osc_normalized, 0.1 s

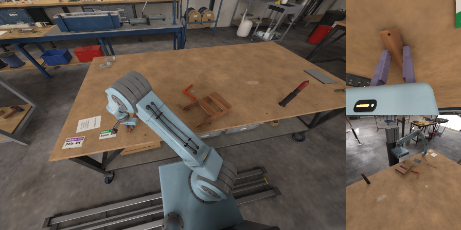R 470 383 20, 0 0 -100, 32 95 0, 25. Base. Camera 14 171 675, 60 -12 -79, -20 -98 0

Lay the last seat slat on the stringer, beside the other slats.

[0.003, -0.106, 0.044, -0.014, 0.003, 0.028, 0.56, 0.000, 0.000, 0.000]
